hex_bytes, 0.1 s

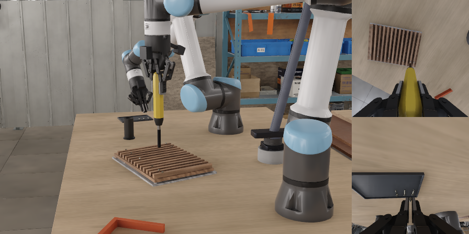R -153 486 2282, 28 81 -52, 91 -5 40, 5. L -52 241 1441, 1 100 2, 63 1 -77, 29. Camera 539, 0 23 97, 100 0 0

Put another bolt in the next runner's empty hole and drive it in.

7017E18897BB85B8AFED373C8E67F57EE80B760C5F
